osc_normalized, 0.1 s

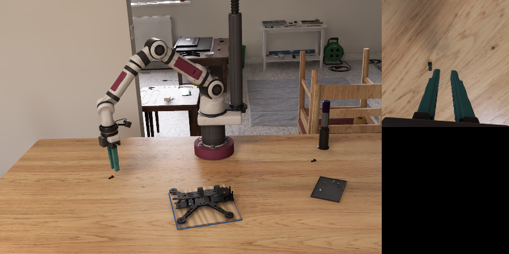R 247 -368 62, 0 2 -100, 75 66 1, 20. Camera 1703 94 830, -92 -10 -38, -9 99 -6

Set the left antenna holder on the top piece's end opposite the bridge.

[-0.047, -0.035, -0.039, -0.003, -0.004, 0.021, 0.58]
